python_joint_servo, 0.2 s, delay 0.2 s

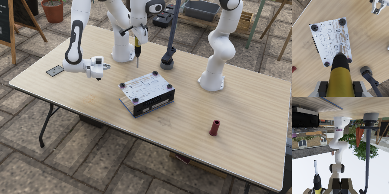R joints -25 26 12 132 46 99 18, 409 -265 167, -51 86 -5, -86 -51 -3, 3. L joints 54 -3 -4 108 0 75 7, 414 -57 426, 0 1 -100, -68 -73 0, 37. Camera 1611 505 1215, -68 -28 -68, -42 91 5
right.servo_j([-0.430, 0.459, 0.216, 2.295, 0.805, 1.724, 0.317])
right.gripper.move(0.003)
left.servo_j([0.940, -0.048, -0.071, 1.879, -0.006, 1.317, 0.119])
left.gripper.move(0.037)

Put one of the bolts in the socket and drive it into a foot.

right.servo_j([-0.378, 0.460, 0.273, 2.328, 0.915, 1.706, 0.364])
right.gripper.move(0.005)
left.servo_j([0.981, 0.166, -0.007, 1.621, -0.001, 1.356, 0.191])
left.gripper.move(0.000)
